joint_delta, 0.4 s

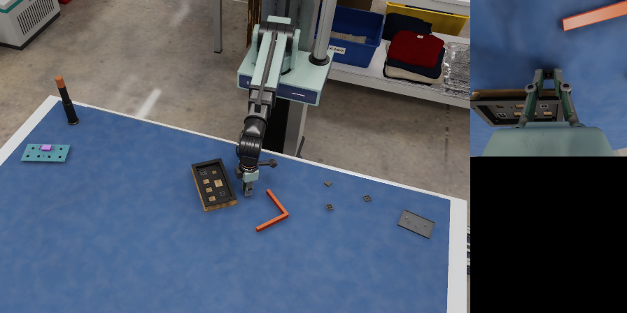R joints -7 81 38 38 -1 -80 59, 581 60 26, 2 -1 -100, 79 61 1, 19. Torso joints 605. Base. Camera 1594 343 1390, -63 -21 -75, -33 95 1

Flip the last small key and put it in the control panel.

R565551486486501448440491 B500500500
